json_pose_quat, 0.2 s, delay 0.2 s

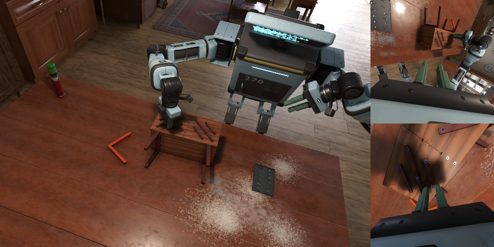R 524 -367 185, 0 0 -100, 67 74 0, 18. L 431 85 378, 0 -70 -71, 0 -71 70, 24. Base. Camera 1270 -135 1019, -67 -14 -73, -30 95 9
{"right": {"position": [0.524, -0.367, 0.185], "rotation": [0.000, -0.361, -0.933, 0.003], "gripper": 0.018}, "left": {"position": [0.431, 0.085, 0.378], "rotation": [0.380, 0.925, 0.001, 0.002], "gripper": 0.024}, "base": [0.000, 0.000, 0.000]}

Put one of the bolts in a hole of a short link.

{"right": {"position": [0.524, -0.365, 0.232], "rotation": [0.001, -0.361, -0.933, 0.003]}}
